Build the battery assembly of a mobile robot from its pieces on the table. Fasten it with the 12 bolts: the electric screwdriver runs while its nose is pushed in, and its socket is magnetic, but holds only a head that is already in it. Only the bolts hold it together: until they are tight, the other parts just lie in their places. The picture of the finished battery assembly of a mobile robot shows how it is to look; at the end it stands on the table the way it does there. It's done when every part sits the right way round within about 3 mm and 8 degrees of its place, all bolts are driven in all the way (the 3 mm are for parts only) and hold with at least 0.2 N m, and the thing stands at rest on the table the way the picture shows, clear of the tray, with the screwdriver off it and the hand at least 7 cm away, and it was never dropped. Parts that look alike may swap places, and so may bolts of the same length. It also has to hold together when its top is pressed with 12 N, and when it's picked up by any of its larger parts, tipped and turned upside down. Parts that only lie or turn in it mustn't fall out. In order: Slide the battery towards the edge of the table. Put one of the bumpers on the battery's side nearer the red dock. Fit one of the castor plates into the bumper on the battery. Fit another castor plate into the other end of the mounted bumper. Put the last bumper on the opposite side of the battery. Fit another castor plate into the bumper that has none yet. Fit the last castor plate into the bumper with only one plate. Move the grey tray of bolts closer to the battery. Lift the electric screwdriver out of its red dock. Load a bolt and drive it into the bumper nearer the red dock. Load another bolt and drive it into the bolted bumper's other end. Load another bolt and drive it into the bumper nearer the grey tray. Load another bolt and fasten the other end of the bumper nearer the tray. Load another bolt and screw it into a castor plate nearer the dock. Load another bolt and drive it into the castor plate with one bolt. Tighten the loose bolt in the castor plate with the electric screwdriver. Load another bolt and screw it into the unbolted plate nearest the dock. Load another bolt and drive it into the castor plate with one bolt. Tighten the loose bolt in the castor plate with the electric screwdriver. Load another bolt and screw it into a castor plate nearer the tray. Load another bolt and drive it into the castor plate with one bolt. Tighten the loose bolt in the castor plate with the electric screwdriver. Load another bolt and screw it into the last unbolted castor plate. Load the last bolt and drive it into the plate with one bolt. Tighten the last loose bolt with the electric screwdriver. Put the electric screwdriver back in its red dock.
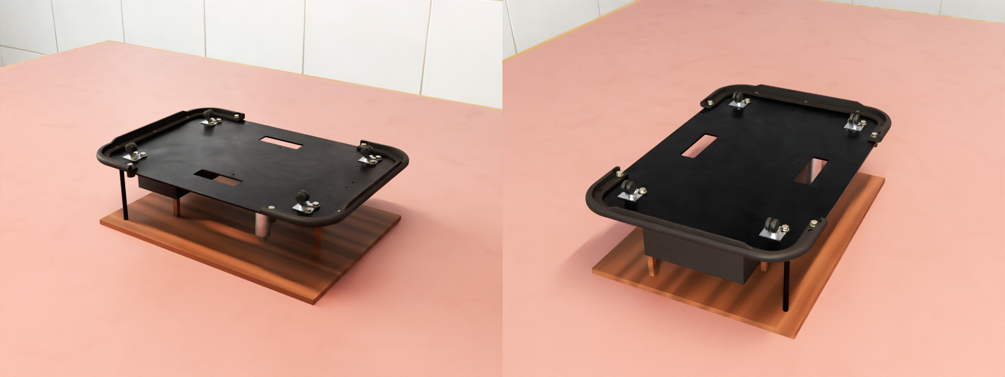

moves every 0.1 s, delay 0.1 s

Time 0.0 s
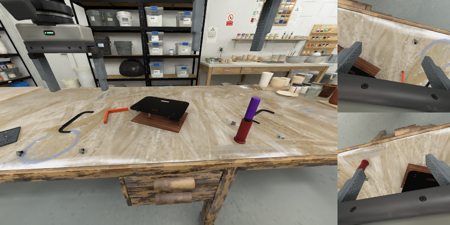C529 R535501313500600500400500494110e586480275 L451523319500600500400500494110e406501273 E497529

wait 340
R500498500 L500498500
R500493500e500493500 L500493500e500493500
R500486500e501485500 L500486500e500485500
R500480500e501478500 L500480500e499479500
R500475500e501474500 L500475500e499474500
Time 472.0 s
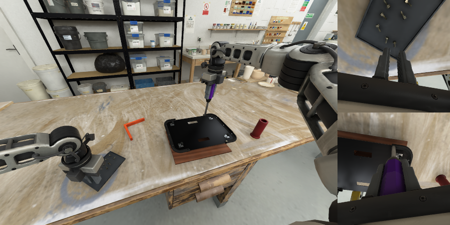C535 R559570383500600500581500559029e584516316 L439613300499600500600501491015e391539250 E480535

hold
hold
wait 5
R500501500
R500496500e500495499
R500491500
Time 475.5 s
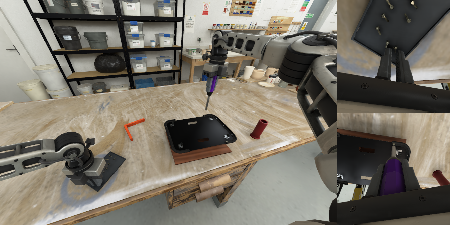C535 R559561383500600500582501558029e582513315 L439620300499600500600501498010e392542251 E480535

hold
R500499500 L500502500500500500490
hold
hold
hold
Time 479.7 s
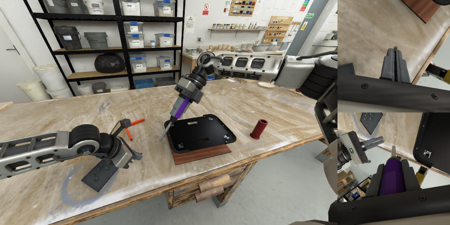C535 R511567335448577463563564544029e596522311 L481600318546581536564498423002e398545258 E480535

R488508490499500502500 L511496504505506497500
R490510492 L505498501502503499500
R494508495
R498503498
hold
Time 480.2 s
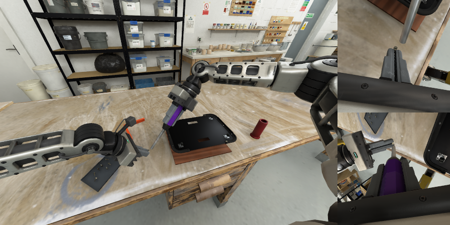C535 R506571331446575462561566544029e595523312 L485598319551578536558501418002e398544259 E480535

hold
hold
L500500500
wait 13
R500500500
R497501502
R494502504
R494503502
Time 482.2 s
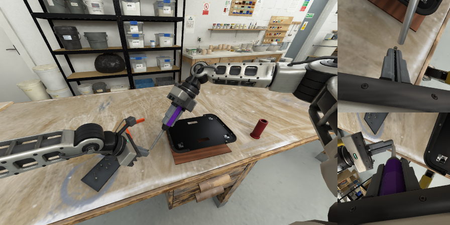C535 R504572332446575462562566543029e594523313 L485598319551578536558500418002e398544259 E480535

R496503499 L500499500
R498503498
R498503498
R497503498
R496504497
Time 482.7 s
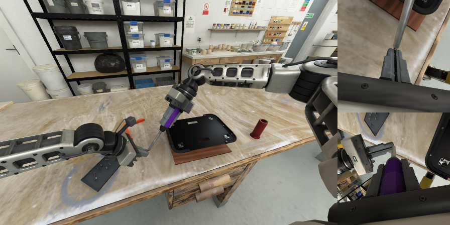C535 R503573331446575463562566544029e593524313 L485598319550579536558500418002e398544259 E480535

R496506496
R496506496e497499501
R497505497
hold
R498503498
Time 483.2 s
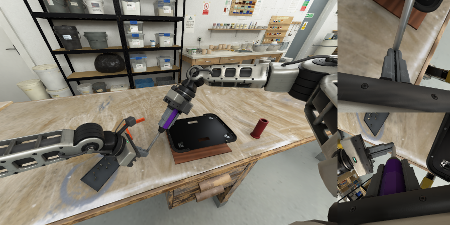C535 R502574331446575462561566544029e592523313 L485598319550579536558500418002e398543259 E480535

R497503498
hold
R499503499
R501500500
R503498501
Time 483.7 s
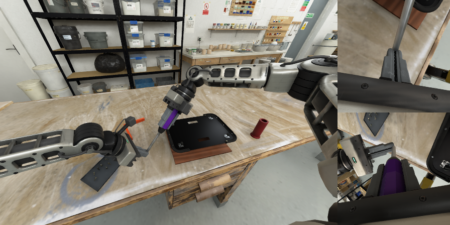C535 R502574331446575462561566544029e592523313 L485598319550579536558500418001e398543259 E480535

R502498500
hold
hold
hold
hold
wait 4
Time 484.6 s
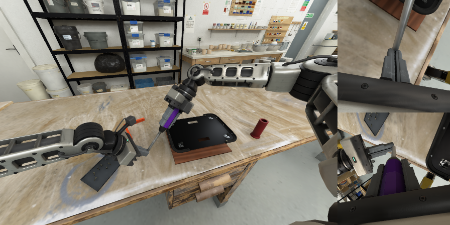C535 R502573331446575463561566543029e593523313 L485597319551578536558500418001e398543259 E480535

hold
hold
hold
hold
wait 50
L500499500500500499514
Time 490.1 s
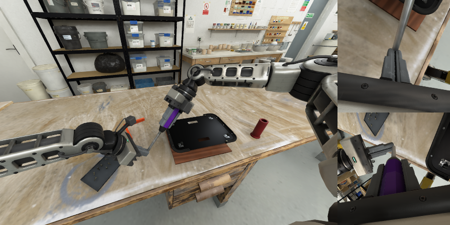C535 R502573331446575463561566543029e593523313 L485597319551578536558500418001e398543259 E480535

hold
R499499500 L500501500500500500500
R504492504
R511484507 L499501499
R514481504503500496500 L492497494
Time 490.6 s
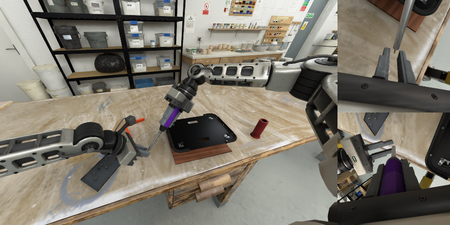C535 R505571332446575462562566544029e594522313 L485597319551578536558500418015e398543259 E480535

R514481498507500490500 L483494488499499501500
R514483493509500486500 L475497487496495502500
R514484493510500486500 L472505489493490504500
R514487493510500486500 L471510491490487506500e493492492
R515490492509500486500e500480494 L472511492489487507500
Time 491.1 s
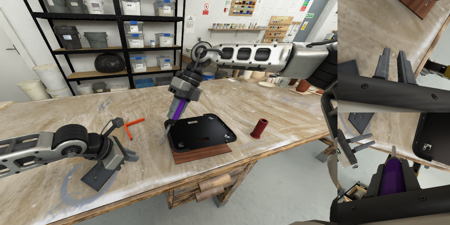C535 R512561330466591477574542552029e595512309 L472597313542584535568496427015e392539252 E480535

R516493492509500486500 L473511493490487507500e497494496
R517495493510499487500 L473512493490487507500
R520502493509499486500e502488494 L472513491489486506500
R521503494509500487500 L472510492490486506500
R518504494508500489500 L473511491490487507500
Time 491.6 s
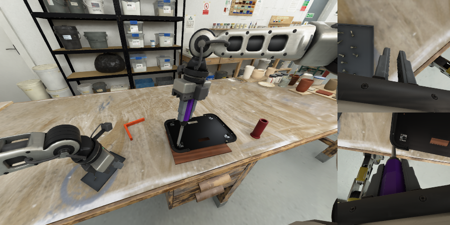C535 R522562326491599494581511558029e596505306 L457605309524594526585493447015e391539249 E480535

R515504496506500491500 L473512492489487507500
R509502498503500494500 L473510492490487506500
R503500499 L473510492490487507500
L473510491489487507500
L474510492490487506500
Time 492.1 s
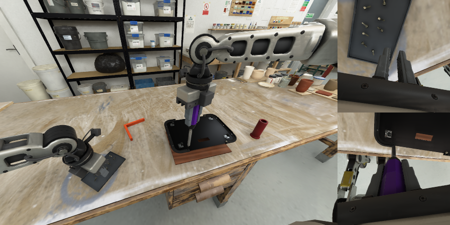C535 R527563324500600500582500558029e596504305 L442611304507599510596496471015e390538248 E480535

L478509493492488505500
L483507494493491505500
L490504496495495503500
hold
hold
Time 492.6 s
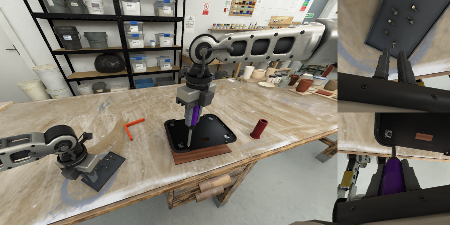C535 R527563324500600499581501558029e596504305 L435614302500600500599500485015e390539249 E480535

L500500500
hold
hold
hold
hold
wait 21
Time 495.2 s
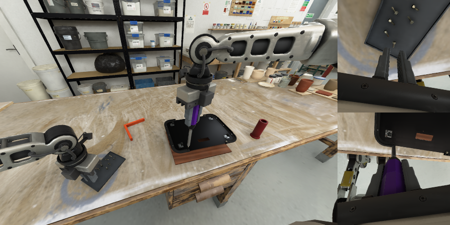C535 R527563324500600499581501558029e596504305 L435614302500600500599500485015e390539249 E480535

hold
hold
hold
hold
hold
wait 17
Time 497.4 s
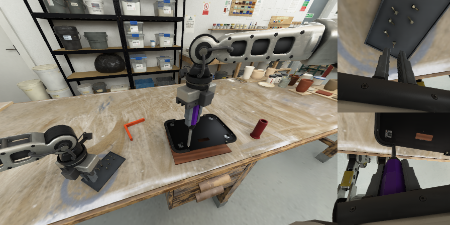C535 R527563324500600499581501558029e596504305 L435614302500600500599500485015e390539249 E480535

hold
hold
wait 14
L500500500500500500495
R500502500 L499503500500503500500
R500506500 L499507500500507500500
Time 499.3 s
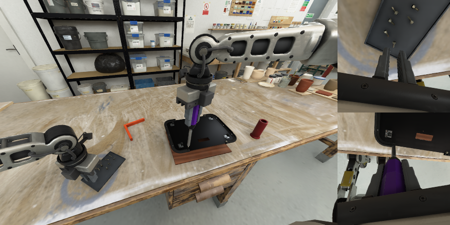C535 R527564324500600500581501558029e596504305 L434614302500600500599500483010e390539249 E480535

R500508500 L499509500500509500500
R500507500 L499509501500509500500
R500505500 L499509501501506500500
R500503500 L499509500
R500502500 L499507499500501500500
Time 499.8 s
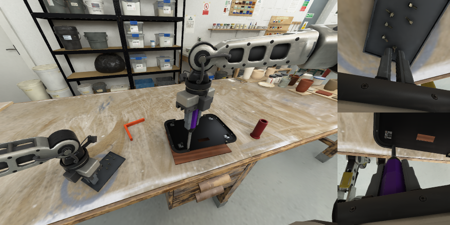C535 R527568324500600499581501558029e596506306 L434620302500600500596500471010e391541249 E480535

R500501500 L500504500500500500490
R500501500 L501501500500500500500
hold
hold
R500500500
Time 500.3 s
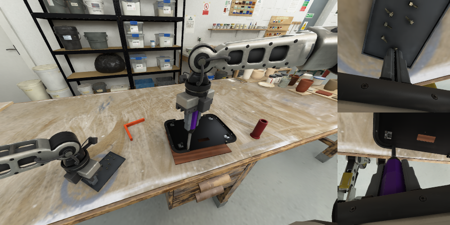C535 R527568324500600500581501558029e596506306 L434620302500600500596500471002e391541249 E480535

hold
hold
hold
R500500500
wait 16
R500500500 L500498500
R500502500 L501487500
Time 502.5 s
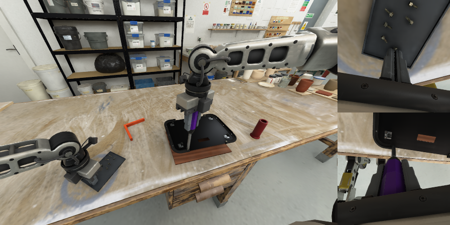C535 R527569324500600499581501558029e596506306 L434619302500600500596500471002e391541249 E480535

R500504500 L506477502502502499500
R500504500 L519479507506507496500e499490500
R500504500 L529485511509511493500
R500505500 L534489513510512492500
R500505500 L536490513511513492500
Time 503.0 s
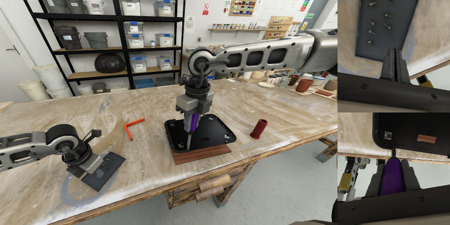C535 R527570325500600500582500558029e596507306 L445610306509599511591496458002e391538250 E480535

L536491513512513492500
L535491512511512491500
L536490512511513491500
L535489512512513492500e505502507
L535489512511512492500
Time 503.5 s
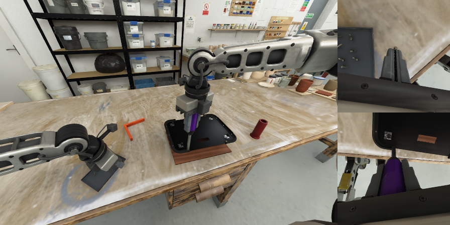C535 R527570325500600500582500558029e596507307 L465605313529592528577495436002e394540254 E480535

L535489512511512492500
L535489511511513491500
L533489510510512492500
L527491509509509493500
L520494507507507495500
